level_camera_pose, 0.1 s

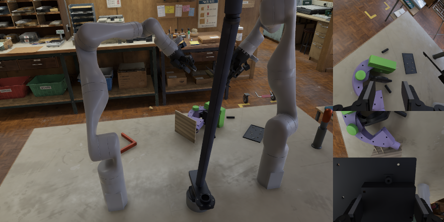R 268 451 1122, -62 78 -9, 32 15 -94, 64. L 111 448 1229, 65 74 18, 67 -44 -60, 39. Camera 813, -2 50 87, 100 3 0
R567613530438578491532515406064 L528612557565574518567456440039

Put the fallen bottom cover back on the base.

R558609528426566489521507402055 L521603553579559518553449433027
